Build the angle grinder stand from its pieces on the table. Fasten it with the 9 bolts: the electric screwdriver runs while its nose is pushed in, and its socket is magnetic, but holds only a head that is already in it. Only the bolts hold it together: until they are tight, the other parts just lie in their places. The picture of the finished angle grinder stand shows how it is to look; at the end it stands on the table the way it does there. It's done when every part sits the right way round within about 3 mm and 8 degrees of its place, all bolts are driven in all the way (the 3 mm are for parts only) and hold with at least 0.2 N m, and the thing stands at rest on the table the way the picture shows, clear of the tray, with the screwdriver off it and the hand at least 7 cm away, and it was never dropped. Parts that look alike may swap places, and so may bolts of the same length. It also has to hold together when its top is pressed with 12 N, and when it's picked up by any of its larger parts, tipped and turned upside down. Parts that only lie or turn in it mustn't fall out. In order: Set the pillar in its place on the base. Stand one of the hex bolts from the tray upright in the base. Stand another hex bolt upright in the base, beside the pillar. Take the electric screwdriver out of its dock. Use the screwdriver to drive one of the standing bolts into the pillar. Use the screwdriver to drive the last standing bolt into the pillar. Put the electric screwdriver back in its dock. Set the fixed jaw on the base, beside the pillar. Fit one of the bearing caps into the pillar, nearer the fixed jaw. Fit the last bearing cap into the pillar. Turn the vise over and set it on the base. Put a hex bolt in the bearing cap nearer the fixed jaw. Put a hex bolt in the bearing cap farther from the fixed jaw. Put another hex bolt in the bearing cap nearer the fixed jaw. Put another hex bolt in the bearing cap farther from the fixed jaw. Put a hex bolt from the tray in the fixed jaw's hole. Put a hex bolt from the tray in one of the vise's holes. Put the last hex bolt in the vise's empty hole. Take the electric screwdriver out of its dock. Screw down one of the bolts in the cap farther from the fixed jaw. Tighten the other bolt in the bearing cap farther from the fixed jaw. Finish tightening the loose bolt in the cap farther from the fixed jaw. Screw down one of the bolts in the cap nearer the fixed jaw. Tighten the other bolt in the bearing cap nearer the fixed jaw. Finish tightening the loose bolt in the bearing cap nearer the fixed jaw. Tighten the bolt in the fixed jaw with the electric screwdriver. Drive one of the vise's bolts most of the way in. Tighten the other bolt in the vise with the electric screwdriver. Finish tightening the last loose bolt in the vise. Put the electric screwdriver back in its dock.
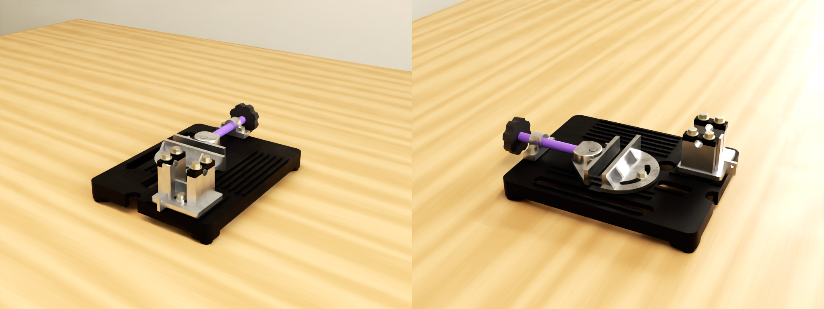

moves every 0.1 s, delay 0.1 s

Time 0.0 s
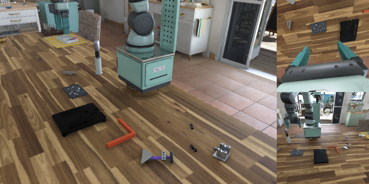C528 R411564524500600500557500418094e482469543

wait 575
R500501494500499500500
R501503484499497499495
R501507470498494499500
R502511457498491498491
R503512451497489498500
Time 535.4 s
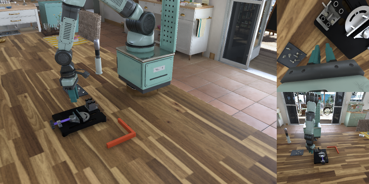C528 R425641496513599502488504401017e445507501

R509502531500525486500e477505525
R508502529498526487500
R508501526497526488500
R507500523496526488500
R505500519495526489500
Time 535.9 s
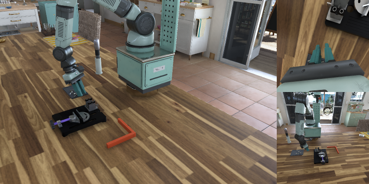C528 R429642509532594489450507414017e436508514

R502500517494526490500
R500499516493527491500
R497498515492527493500
R493497514491526495500e489505544
R488497515491527496500
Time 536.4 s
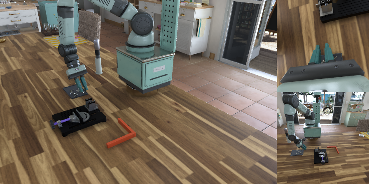C528 R430641517534585461417509445017e427511536

R485497516491527497500
R482496517490527498500
R479496521490528500500
R477496524491527502500
R475497527491526504500
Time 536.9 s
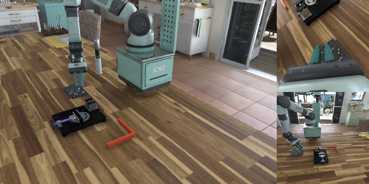C528 R419639528507575434400505495017e425514566

R475498528491525505500
R480500524493520504500
R486500516496514503500
R493500508498507502500
hold
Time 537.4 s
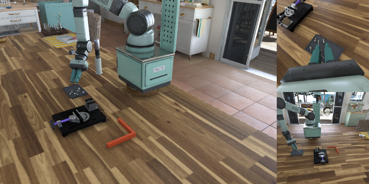C528 R411639539481567428403500526017e428518582

hold
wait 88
R500501499
R499506493
R497512486
R496516482
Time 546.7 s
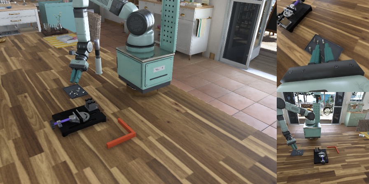C528 R411640538481567428403500526017e428519582

R496516481
R496515483
R496512486
R497508490
R498504494
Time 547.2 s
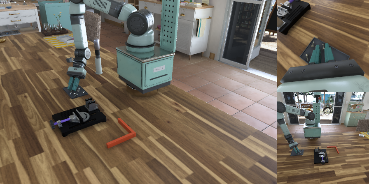C528 R408648529481567428403500526017e423527579

R499503497
R499502498
hold
hold
hold
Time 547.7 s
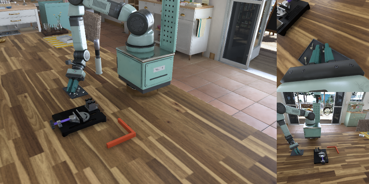C528 R408649527481567428403500526017e422528578

hold
hold
hold
hold
hold
hold
R499500500500500500483
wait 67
R500494501
R500486501
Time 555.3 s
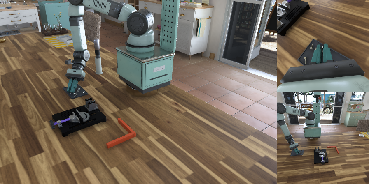C528 R407648527481567428403500526011e422528578

R502476500500500499500
R504469497501498498500
R511470489502494496500
R519478480503490492500
R528483472506486489500
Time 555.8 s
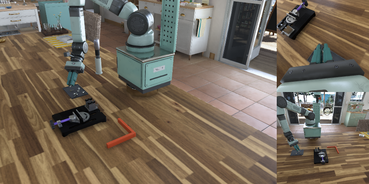C528 R410636524487569429402503521011e426516574

R535485468509482486500
R538487469511481486500
R538490473514481486500
R537493477517481488500
R534496484518482490500
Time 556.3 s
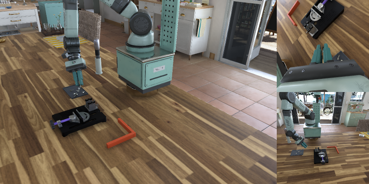C528 R430629508529581448404528491011e432502541

R531497488520482493500
R526497490522482496500
R521498491522483500500
R517498491522484502500
R512497490522484506500
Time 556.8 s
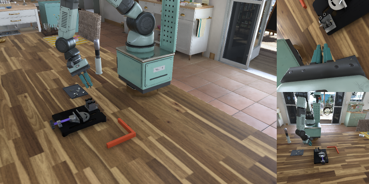C528 R443628502543590493412540475011e447498509

R508497489521484509500
R505497486519485512500
R503498484517485515500
R501497478515485518500
R499496473513486520500
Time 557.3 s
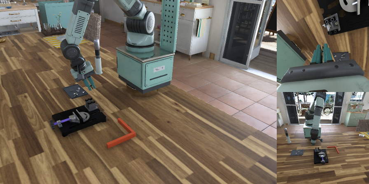C528 R445626496522593530412533465011e467500489

R500497467510486522500
R502501462506486523500
R504504465503487520500
R504507470502490516500
R502511482501494510500
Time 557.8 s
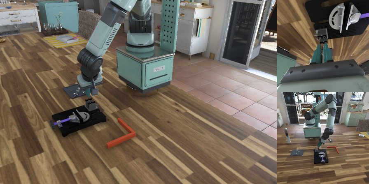C528 R445626478480588544415507447011e499508473

R502514492
R501511499500499501500
hold
hold
hold
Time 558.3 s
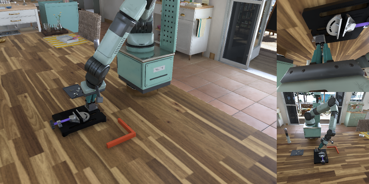C528 R446630475472586543417502444011e507514468

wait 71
R500501500
R500503500
R500505501
R500505501
R500503501
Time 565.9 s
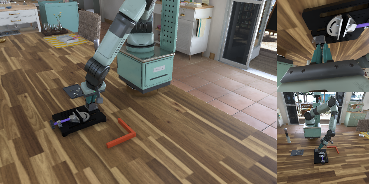C528 R446632475473586543417502444011e507515468

R500502500
R500502500
R500502500
R500502501
hold
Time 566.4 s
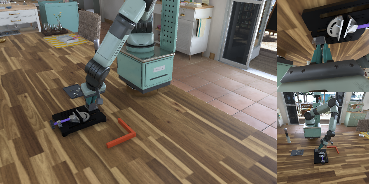C528 R446633476473586543417502444011e506516467

R500501501
R501501500
R501502500
hold
R500502500
hold
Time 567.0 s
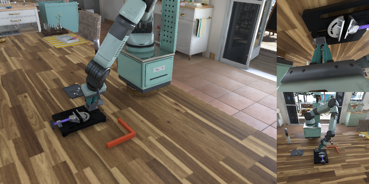C528 R446634476473586543417502444011e506517467

R499501500
R500501500
R500502499
R500502499
R500502500
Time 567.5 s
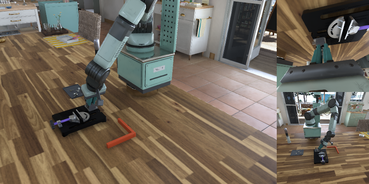C528 R446635476473586543417502444011e506517467

hold
R500501501
R500501500
hold
hold
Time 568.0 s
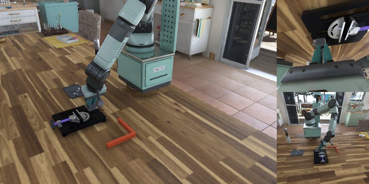C528 R446635476473586543417502444011e506518467

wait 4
R500500500500500500515
R500500500500500500505
hold
hold
hold
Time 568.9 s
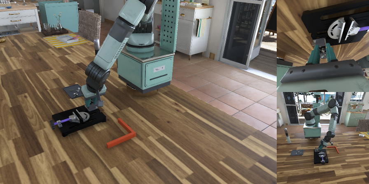C528 R446635476473586543417502444016e506518467

hold
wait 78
R500494500
R501485500
R500477502501499499500
R499474505503497498500
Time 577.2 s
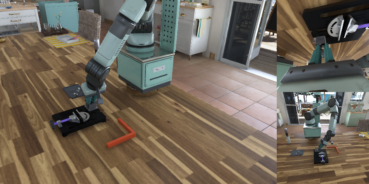C528 R446630476473586543417502444016e507514469

R496480515508492495500
R493490525513487492500
R491498531517483490500
R491502532518481489500
R491503533519481487500
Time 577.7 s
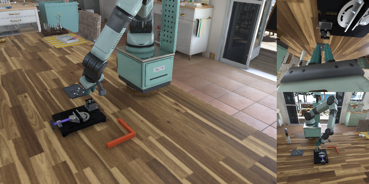C528 R443625486473580554432524431016e504511470

R491502531519481487500
R491502530518481486500
R491501530517482486500
R490500529517482485500
R492500526517482485500
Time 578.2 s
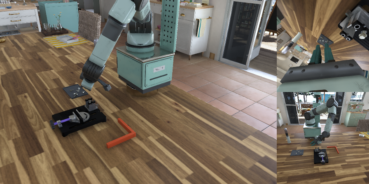C528 R439626503471567568468560427016e498516468

R492499525517482484500
R492497522517482483500
R491498520516482483500
R491500519515482483500
R491501517515483483500
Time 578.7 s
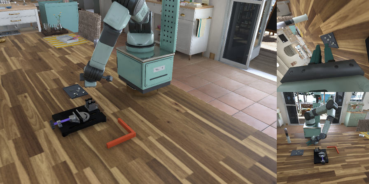C528 R435625515466556576513583445016e493520467

R492501516515483482500
R492502515515483482500
R491503514515482482500
R491503513514482482500e490507499
R491504512513483482500
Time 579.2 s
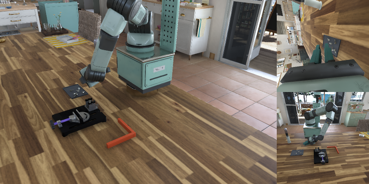C528 R430626524457547577557580482016e487525466

R491505510513482481500
R492506508513482481500
R493507506513481481500
R494508504512481481500
R495509503512481482500
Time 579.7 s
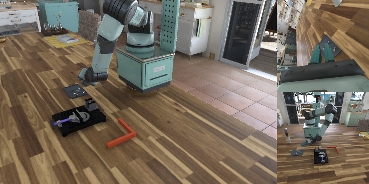C528 R426630528450547573579559517016e485528465

R496510502511481482500
R497511501511480481500
R498511500511480482500
R499513498510480482500
R500514497509480482500
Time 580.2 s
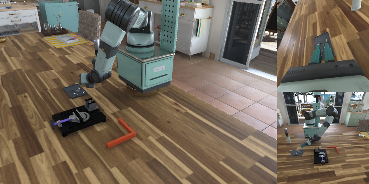C528 R425636528441553562579520558016e488534462

R500513497508482484500
R500511497506485487500
R500506498504491493500
R500502499
R500501500500499499500
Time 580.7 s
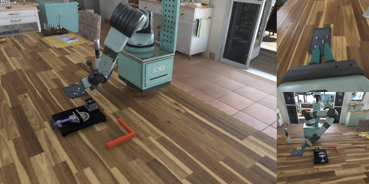C528 R425640527439558554566500575016e490538461

R500500500
hold
hold
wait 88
R496504503
R490508508
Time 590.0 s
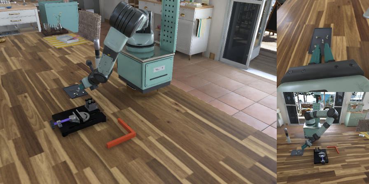C528 R425640527440559554566499575016e490538461

R486511512
R484512514
R484512512e475514504
R486512510
R490510507
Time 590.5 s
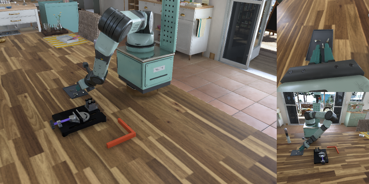C528 R418646533440559554566499575016e479544462

R494506504
R497503503
hold
R499501501
hold
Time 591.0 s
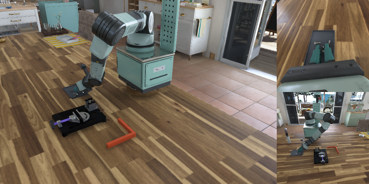C528 R415649535440559554566499575016e474547464

hold
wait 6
R500500499
R500499499500500500484
hold
hold
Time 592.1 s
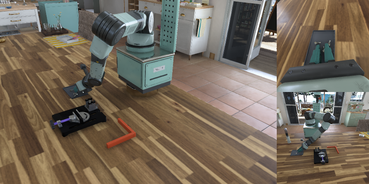C528 R415649535440559554566500575015e474547464

hold
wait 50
R500497500
R500489500
R500479500
R505473499498502497500e506466505
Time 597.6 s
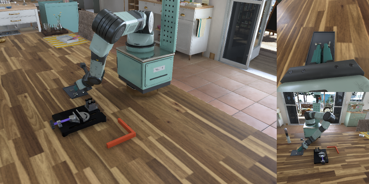C528 R415644535440559554566499575011e474542464

R511474497495506492500
R519481496491510486500
R524489493488513481500
R528494487486513479500
R529497478483512478500e512477507
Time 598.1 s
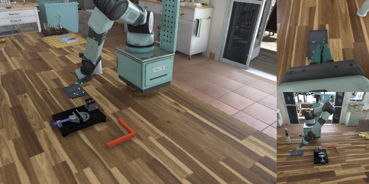C528 R423636533462577551576495565011e476524469

R529498471481511479500
R526498467479509480500
R523496461478507482500
R519494457476506483500
R515492455475504485500
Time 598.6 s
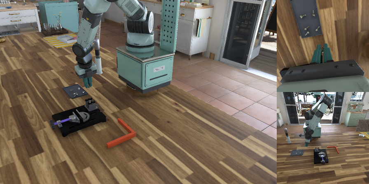C528 R437634515499598521582489555011e475509477

R510490455474503487500
R506488454473502488500
R502489455473501490500
R500493462477500493500
R500498472482500495500
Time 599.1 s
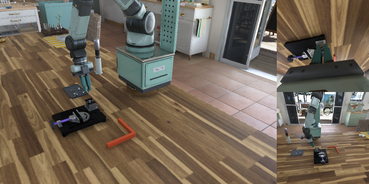C528 R440628490520594472583499556011e460498495

R499505485490501497500
R499509494496501499500
R500507499499500500500
R500503500
hold
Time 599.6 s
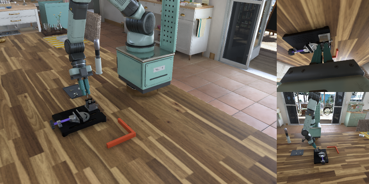C528 R440630486522590463583503555011e455501496

hold
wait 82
R499501500
R498503500
R498505500
R499504500
